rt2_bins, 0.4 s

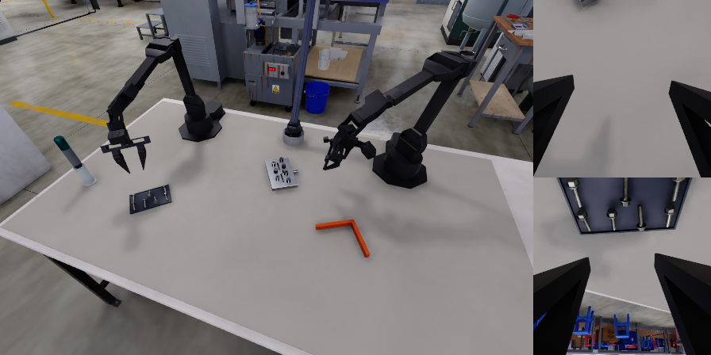R 507 -442 130, 38 33 -86, -66 75 -1, 44. L 238 192 113, 1 -32 -95, -100 0 -1, 66. Camera 967 231 738, -66 -25 -71, -34 94 -2

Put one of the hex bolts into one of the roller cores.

0 145 138 97 128 129 126 168 128 128 128 128 128 128 0
